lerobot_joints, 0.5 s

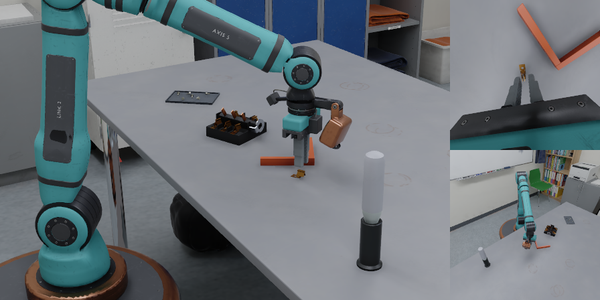R joints 65 2 115 0 64 25, 301 -524 45, 1 1 -100, 100 0 1, 16. Base. Camera -1161 -1178 764, 79 47 -40, 49 -87 -3
{"j1.pos": 65.4, "j2.pos": 1.5, "j3.pos": 114.8, "j4.pos": 0.2, "j5.pos": 63.5, "j6.pos": 24.6, "grip.pos": 14, "forward.pos": 0.0, "left.pos": 0.0, "turn_left.pos": 0.0}

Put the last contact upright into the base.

{"j1.pos": 65.8, "j2.pos": 2.3, "j3.pos": 115.9, "j4.pos": 0.2, "j5.pos": 61.7, "j6.pos": 29.2, "grip.pos": 14, "forward.pos": 0.0, "left.pos": 0.0, "turn_left.pos": 0.0}
